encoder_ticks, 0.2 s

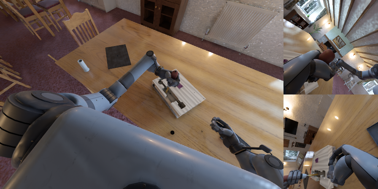R joints -49 49 11 125 125 -31 31, 359 -286 120, 35 94 1, 77 -29 -57, 0, tips 18 39 107, 24 50 109, 6 43 72, -13 41 64. L joints 27 12 -18 79 113 -95 11, 430 -46 211, -91 -42 3, -42 91 -2, 0, tips 38 -58 105, 24 -36 71, 6 -35 71, -12 -31 66. Torso joints 672. Base. Head 21 62. Camera 110 23 648, 44 17 -88, 36 -93 0
1495,2600,2177,3465,3468,1692,2403,0,18,39,107,24,50,109,6,43,72,-13,41,64,2353,2184,1848,2952,3334,971,2171,0,38,-58,105,24,-36,71,6,-35,71,-12,-31,66,672,0,0,2048,2286,2756

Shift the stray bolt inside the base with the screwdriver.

1494,2599,2178,3465,3468,1692,2402,0,18,40,107,24,50,108,6,43,72,-13,41,64,2353,2183,1846,2954,3331,973,2169,0,37,-65,102,25,-43,55,6,-43,56,-13,-41,54,672,0,0,2048,2286,2756
